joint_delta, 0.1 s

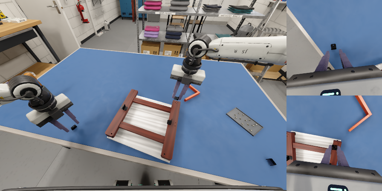R joints 103 37 -110 91 -78 75 69, 505 -182 115, 0 5 -100, -32 -95 -5, 23. L joints 89 76 -104 117 -97 77 -84, 375 354 49, 0 0 -100, 81 -58 0, 41. Torso joints 320. Base. Camera 148 0 527, 66 0 -75, -1 -100 0

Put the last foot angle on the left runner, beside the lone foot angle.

R491493485493479499513477 L493496496499491493502500
